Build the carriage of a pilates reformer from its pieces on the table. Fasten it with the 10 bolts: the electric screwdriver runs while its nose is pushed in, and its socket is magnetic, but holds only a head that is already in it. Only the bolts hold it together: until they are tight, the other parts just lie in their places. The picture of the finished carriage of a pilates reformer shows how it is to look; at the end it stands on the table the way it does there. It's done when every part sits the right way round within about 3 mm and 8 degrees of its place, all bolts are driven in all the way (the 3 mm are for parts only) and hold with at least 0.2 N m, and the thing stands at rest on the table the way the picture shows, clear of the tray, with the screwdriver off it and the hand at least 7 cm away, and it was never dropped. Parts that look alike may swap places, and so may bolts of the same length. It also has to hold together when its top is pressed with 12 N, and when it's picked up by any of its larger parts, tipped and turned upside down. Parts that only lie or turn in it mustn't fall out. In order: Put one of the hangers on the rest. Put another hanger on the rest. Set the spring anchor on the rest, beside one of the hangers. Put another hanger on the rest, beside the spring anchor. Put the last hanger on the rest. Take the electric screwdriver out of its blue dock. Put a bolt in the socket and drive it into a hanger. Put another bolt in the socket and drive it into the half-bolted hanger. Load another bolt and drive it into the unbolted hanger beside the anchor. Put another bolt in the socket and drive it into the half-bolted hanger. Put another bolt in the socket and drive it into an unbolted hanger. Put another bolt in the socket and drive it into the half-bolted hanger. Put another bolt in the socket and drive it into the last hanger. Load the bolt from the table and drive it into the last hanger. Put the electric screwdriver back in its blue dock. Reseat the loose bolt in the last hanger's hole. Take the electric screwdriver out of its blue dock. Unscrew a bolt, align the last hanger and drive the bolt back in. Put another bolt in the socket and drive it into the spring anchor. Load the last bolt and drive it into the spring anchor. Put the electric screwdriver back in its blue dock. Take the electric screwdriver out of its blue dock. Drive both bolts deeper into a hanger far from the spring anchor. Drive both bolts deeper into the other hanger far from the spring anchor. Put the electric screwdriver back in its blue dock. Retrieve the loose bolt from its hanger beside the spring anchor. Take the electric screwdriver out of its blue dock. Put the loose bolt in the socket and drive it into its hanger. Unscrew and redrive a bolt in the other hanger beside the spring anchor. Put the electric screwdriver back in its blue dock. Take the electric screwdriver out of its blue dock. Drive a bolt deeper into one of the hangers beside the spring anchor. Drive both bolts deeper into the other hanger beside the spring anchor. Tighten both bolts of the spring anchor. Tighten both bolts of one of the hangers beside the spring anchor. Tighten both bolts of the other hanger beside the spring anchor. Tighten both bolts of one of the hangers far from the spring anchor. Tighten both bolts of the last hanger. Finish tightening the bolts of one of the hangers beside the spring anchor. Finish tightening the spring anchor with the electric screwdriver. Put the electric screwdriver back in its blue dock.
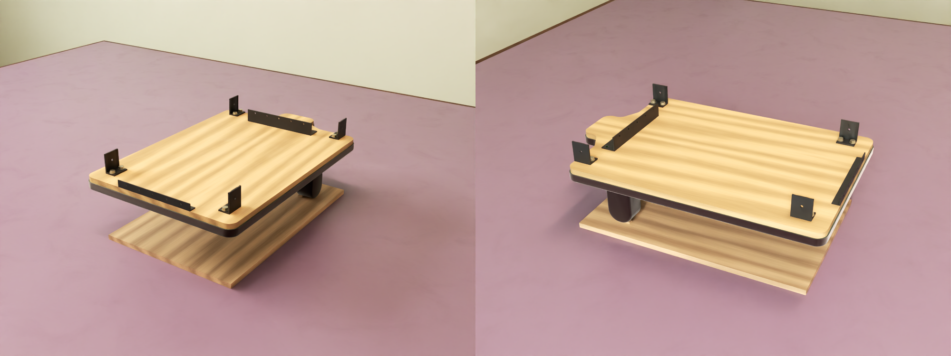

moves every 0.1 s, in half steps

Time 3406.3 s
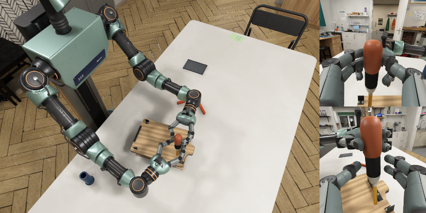C556 R509719345566502575575499434044t500469646i512530647m488530647e407711350 L511708347464497407407500536027t500522644i512478646m488478646e469708451

hold
hold
hold
hold
